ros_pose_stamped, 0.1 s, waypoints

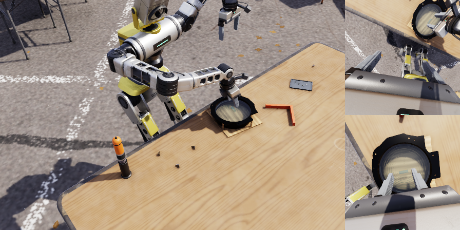R 458 105 101, 10 25 -96, 93 -37 0, 48. L 316 251 364, 0 -1 -100, 0 -100 1, 110. Base. Camera 1128 -946 1188, -53 50 -68, 74 67 -8
right_pose: {position: {x: 0.4580, y: 0.1049, z: 0.1009}, orientation: {x: -0.821, y: -0.554, z: -0.112, w: 0.077}}
right_gripper: {position: 0.0484}
left_pose: {position: {x: 0.3156, y: 0.2509, z: 0.3643}, orientation: {x: 1.000, y: 0.000, z: -0.002, w: 0.004}}
left_gripper: {position: 0.1100}
base: {forward: 0.0000, left: 0.0000, turn_left: 0.000}

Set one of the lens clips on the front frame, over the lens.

right_pose: {position: {x: 0.4584, y: 0.1051, z: 0.1051}, orientation: {x: -0.822, y: -0.554, z: -0.111, w: 0.077}}
right_gripper: {position: 0.0492}
left_pose: {position: {x: 0.3159, y: 0.2509, z: 0.3634}, orientation: {x: 1.000, y: -0.001, z: -0.002, w: 0.004}}
base: {forward: -0.0003, left: 0.0000, turn_left: 0.000}
